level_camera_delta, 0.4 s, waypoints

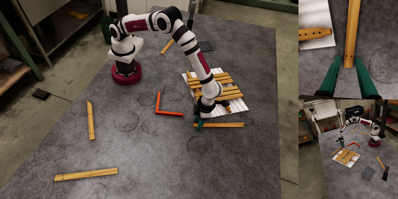R 225 731 419, 0 100 0, 1 0 -100, 34. Camera 745, 0 79 61, 100 0 0

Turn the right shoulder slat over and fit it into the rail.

R501501499500500500497
